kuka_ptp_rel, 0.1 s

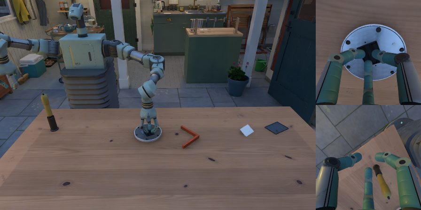R joints 121 43 -109 95 -113 131 65, 458 -290 1045, -18 -15 -97, -45 89 -6, 32, tips 0 -24 147, 21 12 147, -21 12 147. L joints 81 57 -91 74 -123 92 -66, 551 463 800, 6 3 -100, 55 -83 1, 17, tips 0 17 145, 14 -8 144, -14 -8 144. Torso joints 298. Base. Camera 1527 524 1545, -86 -1 -51, -1 100 -1

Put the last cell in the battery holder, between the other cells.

R: GRIP(32.4)
L: PTP_REL {A1 -0.12, A2 -0.70, A3 0.23, A4 -1.36, A5 -0.20, A6 1.31, A7 4.68}
L: GRIP(7.7)
L: SET_thumb({thumb_x 0.0, thumb_y -8.4, thumb_z -6.5})
L: SET_index({index_x -9.5, index_y 5.5, index_z -10.0})
L: SET_middle({middle_x 9.5, middle_y 5.0, middle_z -10.5})
